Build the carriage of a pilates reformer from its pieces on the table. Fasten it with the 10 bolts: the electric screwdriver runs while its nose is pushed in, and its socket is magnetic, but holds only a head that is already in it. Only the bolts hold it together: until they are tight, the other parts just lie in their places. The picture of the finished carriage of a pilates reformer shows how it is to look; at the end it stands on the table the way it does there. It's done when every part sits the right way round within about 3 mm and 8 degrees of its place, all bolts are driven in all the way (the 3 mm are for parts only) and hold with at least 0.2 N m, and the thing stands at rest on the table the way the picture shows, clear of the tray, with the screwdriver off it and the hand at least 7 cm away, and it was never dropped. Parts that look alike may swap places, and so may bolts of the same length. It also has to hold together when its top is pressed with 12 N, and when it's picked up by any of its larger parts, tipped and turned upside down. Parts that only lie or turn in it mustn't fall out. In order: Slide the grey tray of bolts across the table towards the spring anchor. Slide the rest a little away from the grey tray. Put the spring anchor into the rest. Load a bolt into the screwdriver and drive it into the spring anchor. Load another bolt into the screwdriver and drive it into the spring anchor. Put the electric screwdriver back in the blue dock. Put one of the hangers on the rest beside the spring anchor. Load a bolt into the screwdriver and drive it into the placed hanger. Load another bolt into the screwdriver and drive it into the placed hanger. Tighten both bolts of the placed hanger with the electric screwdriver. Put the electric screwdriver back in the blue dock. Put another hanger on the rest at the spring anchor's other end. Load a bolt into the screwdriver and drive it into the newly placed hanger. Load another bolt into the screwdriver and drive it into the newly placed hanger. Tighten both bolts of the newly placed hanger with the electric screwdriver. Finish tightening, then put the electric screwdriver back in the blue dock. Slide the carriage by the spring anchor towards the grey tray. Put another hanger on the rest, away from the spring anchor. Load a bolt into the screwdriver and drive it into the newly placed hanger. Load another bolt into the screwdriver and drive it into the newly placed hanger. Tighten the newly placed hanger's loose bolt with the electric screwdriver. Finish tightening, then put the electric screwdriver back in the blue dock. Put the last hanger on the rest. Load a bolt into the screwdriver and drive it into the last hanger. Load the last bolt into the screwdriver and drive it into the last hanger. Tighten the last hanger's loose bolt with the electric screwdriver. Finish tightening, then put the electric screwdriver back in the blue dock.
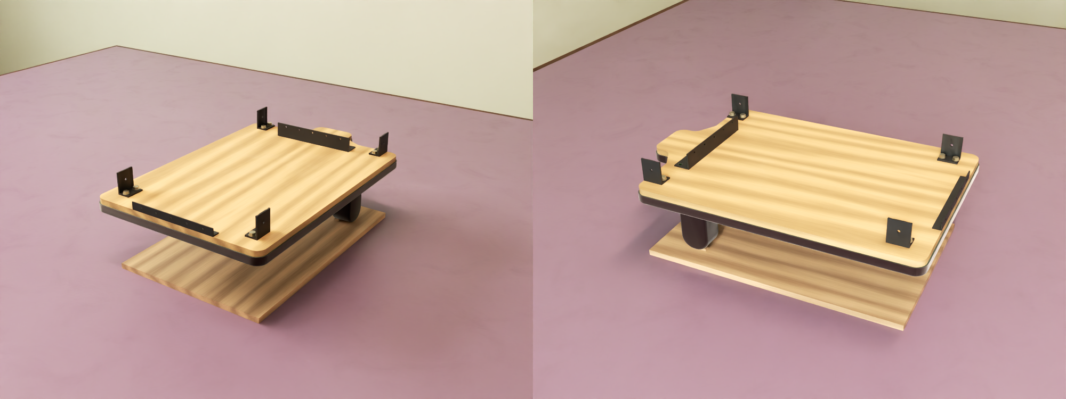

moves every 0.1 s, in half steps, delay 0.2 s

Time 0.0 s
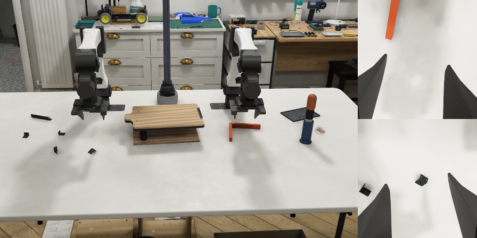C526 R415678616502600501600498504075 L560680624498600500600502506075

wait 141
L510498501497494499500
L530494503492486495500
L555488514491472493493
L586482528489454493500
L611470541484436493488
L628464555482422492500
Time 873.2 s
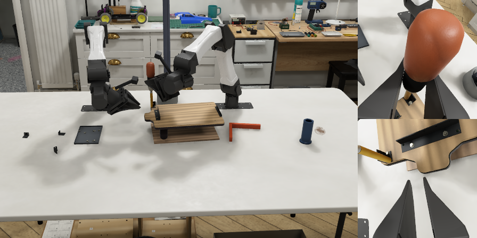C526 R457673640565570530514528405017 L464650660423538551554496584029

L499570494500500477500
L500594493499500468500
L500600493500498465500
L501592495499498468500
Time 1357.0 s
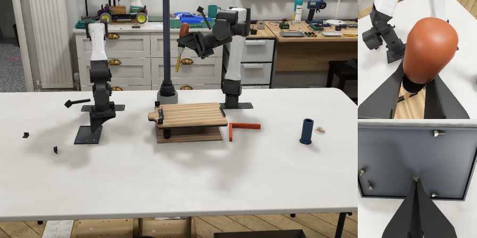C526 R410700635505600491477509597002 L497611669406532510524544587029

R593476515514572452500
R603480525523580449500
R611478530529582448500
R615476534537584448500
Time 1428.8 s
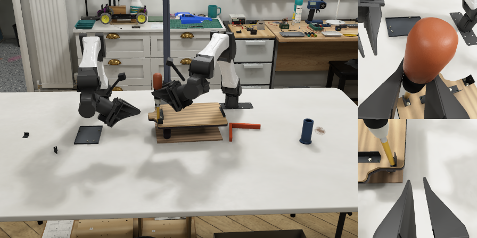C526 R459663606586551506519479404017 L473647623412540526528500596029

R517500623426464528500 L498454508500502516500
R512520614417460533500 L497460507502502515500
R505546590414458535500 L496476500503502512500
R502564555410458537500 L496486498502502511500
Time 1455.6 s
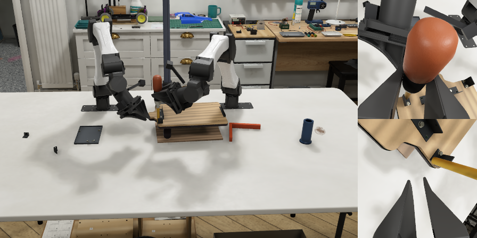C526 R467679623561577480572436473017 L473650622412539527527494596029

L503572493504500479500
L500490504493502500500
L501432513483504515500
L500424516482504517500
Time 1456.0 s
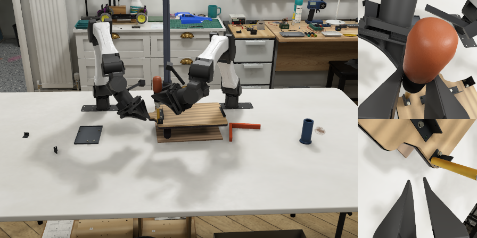C526 R467679623561577480572436473017 L473651622412540527527493596029

L500428516
hold
hold
hold
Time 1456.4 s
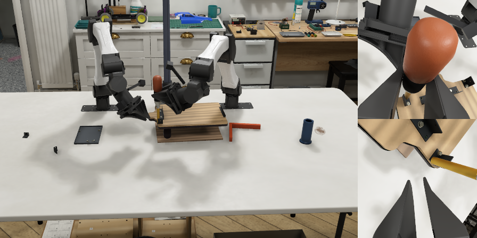C526 R467679623561577480572436473017 L473649622412539527527494596029

hold
hold
hold
L501438513
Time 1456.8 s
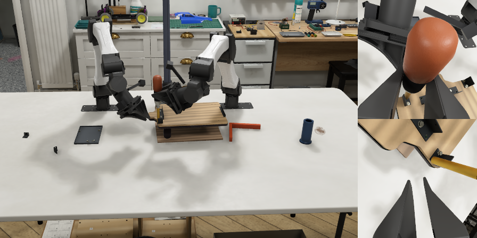C526 R467679623561577480572436473017 L473648622412539527527494596029

hold
hold
hold
hold
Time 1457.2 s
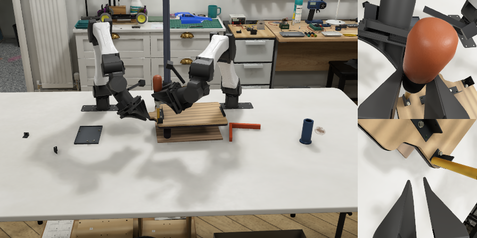C526 R467679623561577480572436473017 L473648622412539527527495596029

hold
hold
L500438512
L500464507489502509500
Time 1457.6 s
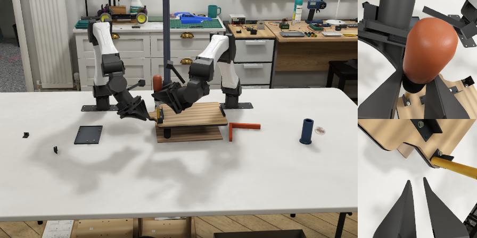C526 R467679623561577480572436473017 L473648622412539527528495596029

L501526497499500494500
L501578490507498480500
L503606489511498472500
L505620488513496467500
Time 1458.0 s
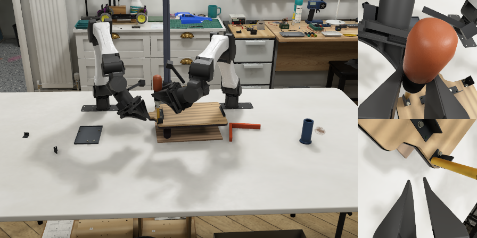C526 R467679623561577480572436473017 L473649622412539527528495596029

L505618488
L503580493507498477500
L504498502495500499500
L503440510485502514500
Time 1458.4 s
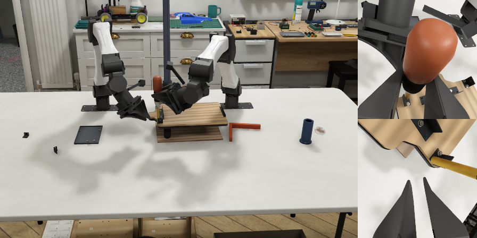C526 R467679623561577480572436473017 L473651622412539528528494596029

L503430510483502515500
L502436511
L502440511485502514500
hold
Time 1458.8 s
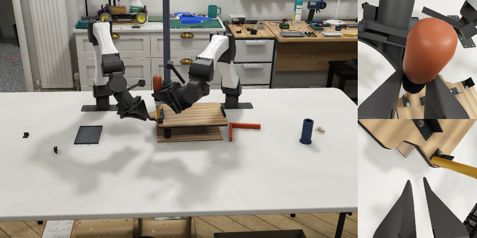C526 R467679623561577480572436473017 L473648622412538528528495596029

hold
hold
hold
hold
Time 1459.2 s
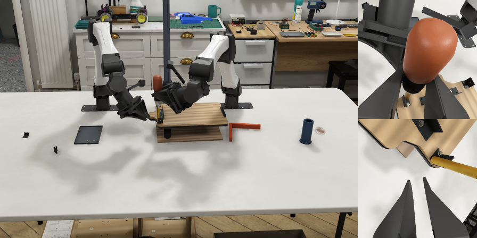C526 R467679623561577480572436473017 L473648622412538528528495596029

hold
hold
hold
hold
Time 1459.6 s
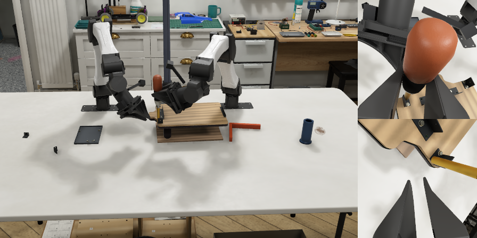C526 R467679623561577480572436473017 L473648622412538528528495596029

hold
hold
hold
hold
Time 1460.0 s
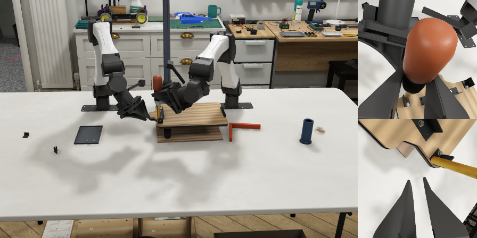C526 R467679623561577480572436473017 L473648622412538528528495596029

hold
hold
hold
hold
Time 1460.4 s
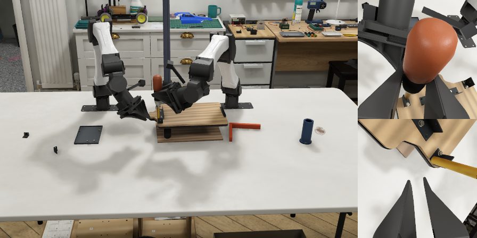C526 R467679623561577480572436473017 L473648622412538528528495596029

hold
hold
hold
hold
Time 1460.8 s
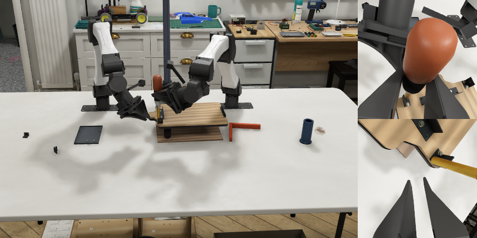C526 R467679623561577480572436473017 L473648622412538527528495596029

hold
hold
hold
hold
